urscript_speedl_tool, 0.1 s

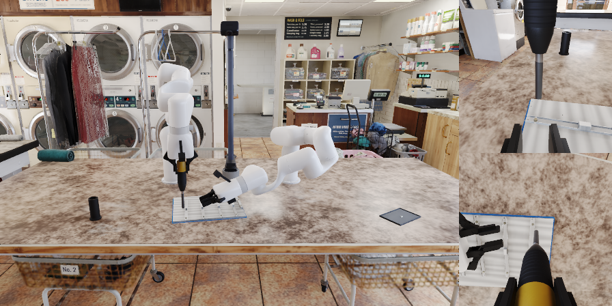R -195 392 1186, -1 99 11, -98 1 -20, 36. L -99 547 1212, -91 31 -28, -30 0 96, 26. Camera 627, 0 27 96, 100 0 0

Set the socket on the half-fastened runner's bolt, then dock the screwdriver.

speedl(in_tool([-0.052, 0.169, -0.114, 0.00, 0.00, 0.00]), a=5) # right
rq_move(252) # right
speedl(in_tool([0.000, -0.001, -0.001, 0.00, 0.00, 0.00]), a=5) # left
rq_move(180) # left
